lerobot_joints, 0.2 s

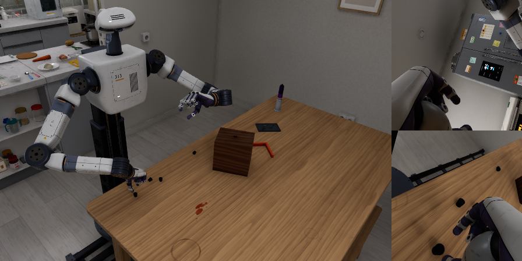R joints 25 50 -51 107 85 -71 -72, 366 -169 61, 0 0 -100, -34 94 0, 19, tips 15 23 124, 15 71 126, 6 44 74, -10 40 66, -22 39 59. L joints 47 39 -38 99 145 -63 -106, 490 39 428, 19 -91 -37, 59 41 -69, 20, tips 15 -22 124, 15 -71 125, 6 -43 74, -10 -40 66, -21 -39 59. Torso joints 758. Base. Camera 1317 -782 1065, -58 62 -53, 72 69 2
{"right_j1.pos": 25.4, "right_j2.pos": 50.0, "right_j3.pos": -50.9, "right_j4.pos": 107.3, "right_j5.pos": 85.5, "right_j6.pos": -71.5, "right_j7.pos": -72.5, "right_grip.pos": 20, "right_thumb_x.pos": 14.8, "right_thumb_y.pos": 22.8, "right_thumb_z.pos": 124.4, "right_index_x.pos": 15.3, "right_index_y.pos": 70.6, "right_index_z.pos": 125.6, "right_middle_x.pos": 6.1, "right_middle_y.pos": 43.7, "right_middle_z.pos": 74.3, "right_ring_x.pos": -10.1, "right_ring_y.pos": 39.9, "right_ring_z.pos": 66.2, "right_little_x.pos": -21.6, "right_little_y.pos": 39.3, "right_little_z.pos": 59.4, "left_j1.pos": 46.8, "left_j2.pos": 38.8, "left_j3.pos": -38.0, "left_j4.pos": 98.6, "left_j5.pos": 144.9, "left_j6.pos": -62.9, "left_j7.pos": -106.1, "left_grip.pos": 21, "left_thumb_x.pos": 15.3, "left_thumb_y.pos": -22.3, "left_thumb_z.pos": 124.2, "left_index_x.pos": 15.3, "left_index_y.pos": -71.1, "left_index_z.pos": 124.8, "left_middle_x.pos": 6.5, "left_middle_y.pos": -43.4, "left_middle_z.pos": 74.5, "left_ring_x.pos": -9.6, "left_ring_y.pos": -40.2, "left_ring_z.pos": 65.7, "left_little_x.pos": -20.8, "left_little_y.pos": -38.6, "left_little_z.pos": 59.5, "t1.pos": 758.3, "forward.pos": 0.0, "left.pos": 0.0, "turn_left.pos": 0.0}

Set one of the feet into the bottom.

{"right_j1.pos": 25.1, "right_j2.pos": 49.9, "right_j3.pos": -51.0, "right_j4.pos": 106.9, "right_j5.pos": 85.3, "right_j6.pos": -71.2, "right_j7.pos": -72.8, "right_grip.pos": 20, "right_thumb_x.pos": 14.8, "right_thumb_y.pos": 22.9, "right_thumb_z.pos": 124.4, "right_index_x.pos": 14.9, "right_index_y.pos": 71.6, "right_index_z.pos": 125.4, "right_middle_x.pos": 6.0, "right_middle_y.pos": 43.6, "right_middle_z.pos": 73.7, "right_ring_x.pos": -10.2, "right_ring_y.pos": 39.8, "right_ring_z.pos": 66.2, "right_little_x.pos": -21.4, "right_little_y.pos": 39.3, "right_little_z.pos": 59.5, "left_j1.pos": 46.8, "left_j2.pos": 38.8, "left_j3.pos": -38.0, "left_j4.pos": 98.6, "left_j5.pos": 144.9, "left_j6.pos": -62.9, "left_j7.pos": -106.1, "left_grip.pos": 20, "left_thumb_x.pos": 15.1, "left_thumb_y.pos": -22.5, "left_thumb_z.pos": 124.1, "left_index_x.pos": 15.3, "left_index_y.pos": -70.9, "left_index_z.pos": 124.8, "left_middle_x.pos": 6.5, "left_middle_y.pos": -43.9, "left_middle_z.pos": 74.8, "left_ring_x.pos": -9.7, "left_ring_y.pos": -40.1, "left_ring_z.pos": 65.4, "left_little_x.pos": -20.4, "left_little_y.pos": -38.5, "left_little_z.pos": 59.3, "t1.pos": 758.3, "forward.pos": 0.0, "left.pos": 0.2, "turn_left.pos": 0.0}
